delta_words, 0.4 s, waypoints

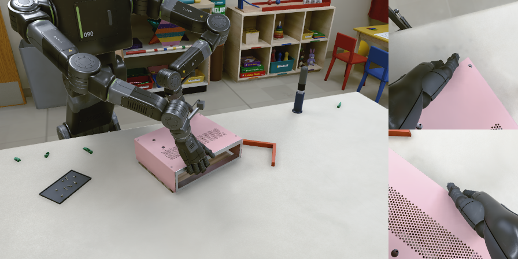R -11 711 976, -18 81 56, 68 51 -52, 0, tips 64 96 79, 23 74 100, 5 73 104, -13 68 100, -31 63 86. L 0 702 1182, 59 72 -37, 34 -64 -70, 0, tips 63 -96 79, 23 -75 100, 5 -73 104, -12 -68 99, -31 -64 87. Base. Camera 792, 0 52 85, 100 0 0

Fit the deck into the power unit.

R right 2 near 2 tipnear 1t500500500i500499500m500500500r500500500l500499499 L left 2 down 1 near 1 tipleft 1i500501500m500500500r500500500l501501499 B500500500
